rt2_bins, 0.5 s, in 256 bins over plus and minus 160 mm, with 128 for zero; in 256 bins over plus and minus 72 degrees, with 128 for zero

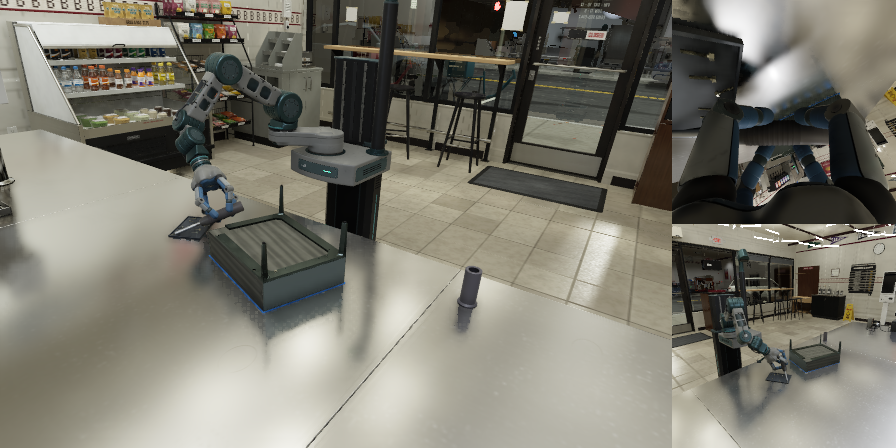R 597 10 822, 17 71 -69, -12 71 70, 44, tips 0 -31 155, 31 0 155, 0 31 155, -31 0 155. Base. Camera 1423 970 1358, -76 -50 -41, -57 82 5

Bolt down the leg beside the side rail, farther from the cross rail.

0 128 128 128 114 138 134 209 128 128 128 128 128 128 128 128 128 127 128 129 128 128 128
